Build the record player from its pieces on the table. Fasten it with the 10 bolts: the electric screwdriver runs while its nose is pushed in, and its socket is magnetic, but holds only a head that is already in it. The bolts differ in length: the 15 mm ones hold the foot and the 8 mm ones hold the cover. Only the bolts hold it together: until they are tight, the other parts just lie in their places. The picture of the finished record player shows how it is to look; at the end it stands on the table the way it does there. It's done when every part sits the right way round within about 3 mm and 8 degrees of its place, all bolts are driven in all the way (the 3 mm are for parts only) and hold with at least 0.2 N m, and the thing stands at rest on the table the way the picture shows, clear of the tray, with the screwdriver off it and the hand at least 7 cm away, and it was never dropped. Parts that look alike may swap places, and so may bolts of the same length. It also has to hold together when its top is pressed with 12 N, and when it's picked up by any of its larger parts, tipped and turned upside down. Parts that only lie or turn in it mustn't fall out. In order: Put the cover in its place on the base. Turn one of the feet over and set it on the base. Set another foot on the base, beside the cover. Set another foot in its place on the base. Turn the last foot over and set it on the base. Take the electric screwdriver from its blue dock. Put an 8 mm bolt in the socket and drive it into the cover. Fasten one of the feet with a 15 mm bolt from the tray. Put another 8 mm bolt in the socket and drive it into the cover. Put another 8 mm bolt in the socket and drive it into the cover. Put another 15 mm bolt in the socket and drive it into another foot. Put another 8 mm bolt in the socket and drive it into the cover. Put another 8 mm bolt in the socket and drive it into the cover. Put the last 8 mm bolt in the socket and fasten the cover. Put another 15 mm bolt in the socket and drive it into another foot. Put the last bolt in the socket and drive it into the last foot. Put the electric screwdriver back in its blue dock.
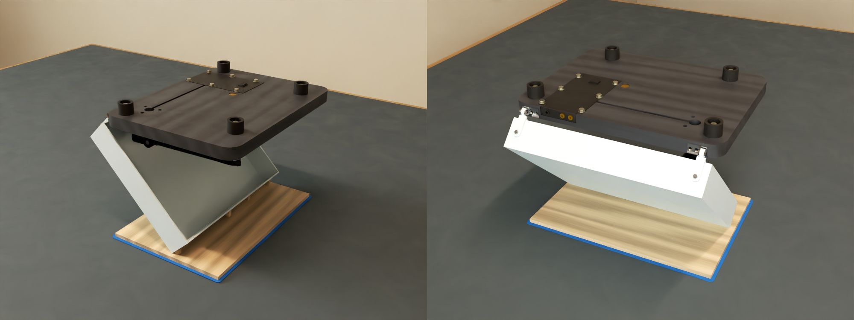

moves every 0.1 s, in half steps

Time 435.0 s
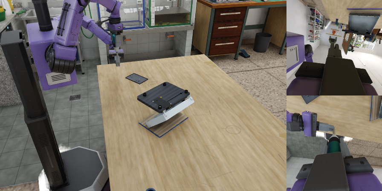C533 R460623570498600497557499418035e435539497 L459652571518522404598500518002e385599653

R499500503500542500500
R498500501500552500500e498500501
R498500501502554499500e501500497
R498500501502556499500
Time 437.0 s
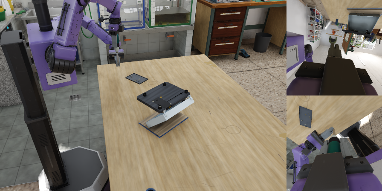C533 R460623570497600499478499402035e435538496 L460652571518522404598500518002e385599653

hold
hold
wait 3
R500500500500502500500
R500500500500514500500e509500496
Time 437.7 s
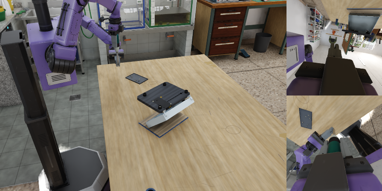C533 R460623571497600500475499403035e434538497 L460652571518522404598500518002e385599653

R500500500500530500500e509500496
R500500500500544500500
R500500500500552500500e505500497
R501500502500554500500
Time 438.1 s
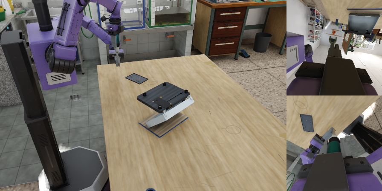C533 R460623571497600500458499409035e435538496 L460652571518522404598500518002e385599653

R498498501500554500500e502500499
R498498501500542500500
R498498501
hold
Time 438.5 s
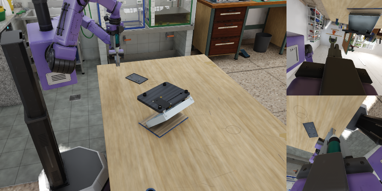C533 R460623571497600501437499422035e435538496 L459652571517522404598500518002e385599653

R500498500
hold
hold
hold
L500500500500500500514
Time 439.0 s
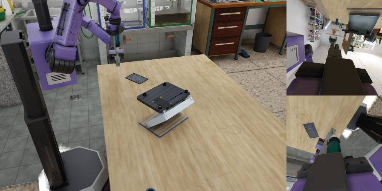C533 R460623571497600501436499423035e435538496 L459652571517522404598500518002e385599653

L499500498500500500508
R499496498
R499488498
R499478498 L500500500
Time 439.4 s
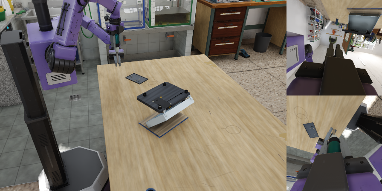C533 R460623571497600501436499423035e435538496 L459652571518522404598500518010e385599653

R498470501
R498468501e500498490
R498476501
R500484500
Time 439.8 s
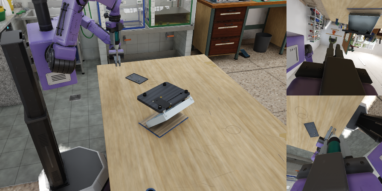C533 R459619571497600501436499423035e434538495 L459652571517522404598500518010e385599653

hold
hold
hold
hold
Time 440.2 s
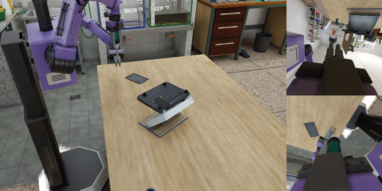C533 R460618571497600501436499423035e435538495 L460652571517522404598500518010e385599653

hold
hold
hold
hold
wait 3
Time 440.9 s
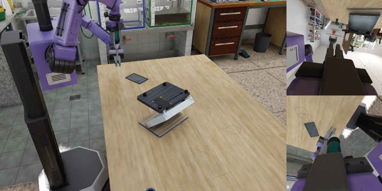C533 R460618571497600501436499423035e435538495 L460652571517522404598500518010e385599653

hold
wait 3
R501498497 L498500501
R505498489500498500500 L497502507
R511498478500494500500 L497506514
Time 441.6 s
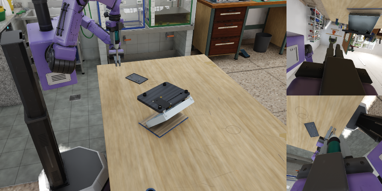C533 R460618571497600501436499423035e435538495 L459652572517522404598500518010e385600653

R526498456500484500500e534500455 L498514528504500499500
R541500433500476500500e550502432 L500522543511502495500
R558504407500466500500 L510532561525504490500
R572508388499458498500 L522540572539508486500
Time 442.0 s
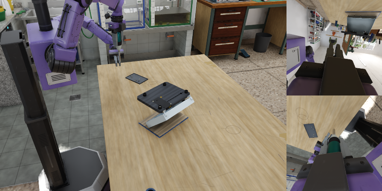C533 R465618563497600501445499417035e440538486 L459655577517525405598497517010e384599653

R576512378499454498500e549514391 L538548581556514479500
R577514372499452498500 L549552585568520475500
R580516373500452500500 L556554590576524473500
R585516372500452500500e543536389 L561556594580528475500
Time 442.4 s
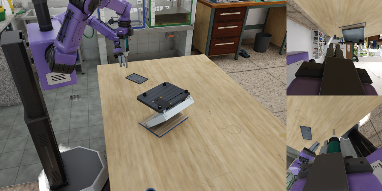C533 R476621544498600500466499406035e448540470 L465663589514551415598482506010e389593651

R585514372500452500500 L564556597581532476500
R585512369497452499500 L564556601582536478500
R581512370497452499500e526552393 L563556603581540481500
R579510371497452499500 L561556601580542486500
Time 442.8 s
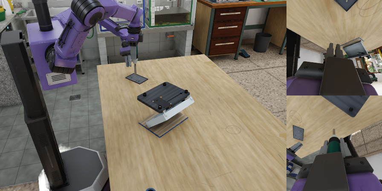C533 R489623525498600500491500400035e453546453 L475672604509580441594473479010e399586643

R577512372499450498500 L560552599580544489500e581486430
R579514371500450500500 L561548596579546495500
R579514371500452500500 L555544591574544498500
R579514371498452501500e509570421 L550536580566540501500
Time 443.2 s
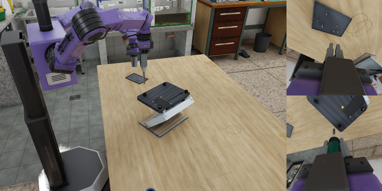C533 R501625506498600500517500401035e455556438 L484680619503597476584484449010e411585633

R582516372497452499500 L537528562550532502500
R584514370497452499500 L525520544536522502500
R583514373497452499500e506568448 L512512525520514501500
R579510381497456499500 L506508513
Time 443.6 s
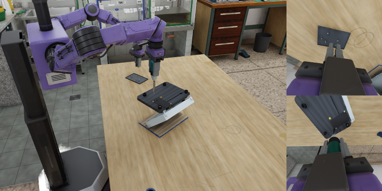C533 R514628486498600499541500409035e456567428 L489683627500600498576498435010e418587626

R567514399498462501500 L501504504
R552514421500470500500
R536514449500480500500
R520512472499488498500
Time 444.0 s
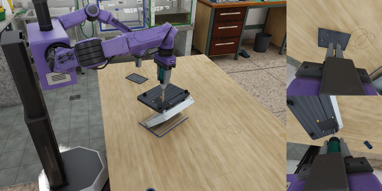C533 R523631473498600499557500418035e457574424 L489684627500600499575500434010e418587625

hold
R502502496
hold
hold
